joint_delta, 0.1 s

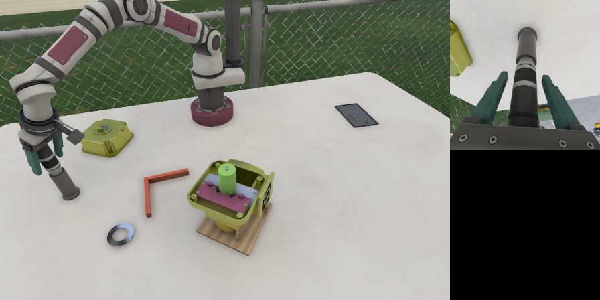R joints 48 54 62 -48 70 67, 298 -481 129, -22 -37 -90, 86 -51 0, 58. Camera 866 -125 561, -74 15 -65, 22 97 -4

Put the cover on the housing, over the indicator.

R493493510499501508500
